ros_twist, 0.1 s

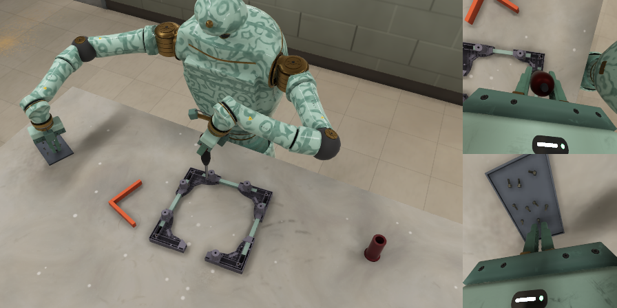R 574 -489 29, -1 0 -100, -86 51 1, 7. L 448 77 180, 0 -44 -90, -100 0 0, 32. Base. Camera 1201 548 1134, -60 -30 -74, -44 90 0

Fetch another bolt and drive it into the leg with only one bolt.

right_twist: {linear: {x: 0.000, y: 0.000, z: 0.000}, angular: {x: 0.00, y: 0.00, z: 0.00}}
right_gripper: {position: 0.009}
left_twist: {linear: {x: -0.002, y: -0.004, z: -0.015}, angular: {x: 0.00, y: 0.00, z: 0.00}}
left_gripper: {position: 0.022}
cmd_vel: {linear: {x: 0.000, y: 0.000}, angular: {z: 0.00}}
